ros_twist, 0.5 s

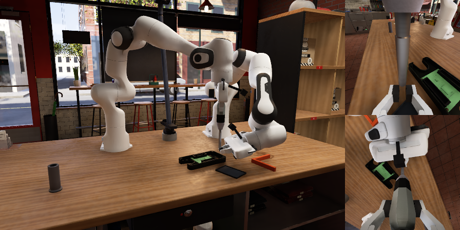R 569 18 297, 0 0 -100, 88 -48 0, 34. L 575 31 105, -33 -91 -26, -94 34 0, 10. Camera 1410 -541 451, -91 36 -18, 37 93 0

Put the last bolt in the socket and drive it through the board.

right_twist: {linear: {x: -0.012, y: -0.009, z: 0.021}, angular: {x: 0.00, y: 0.00, z: 0.00}}
right_gripper: {position: 0.000}
left_twist: {linear: {x: -0.007, y: 0.040, z: 0.012}, angular: {x: 0.07, y: -0.03, z: 0.00}}
left_gripper: {position: 0.010}
